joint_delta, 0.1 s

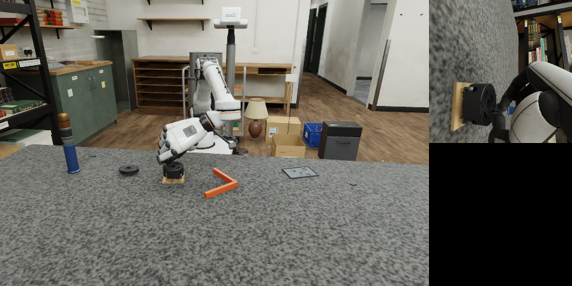R joints -18 31 78 -90 99 22, 683 -24 61, -33 -62 -72, 84 -54 8, 0, tips 25 52 153, 26 80 156, 9 64 89, -14 61 79, -31 60 72. Torso joints 233. Base. Camera 1567 256 487, -92 -11 -36, -12 99 1

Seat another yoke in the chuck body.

R502493508509488514500t503513495i503486493m500500500r500500500l501500500 B500500500
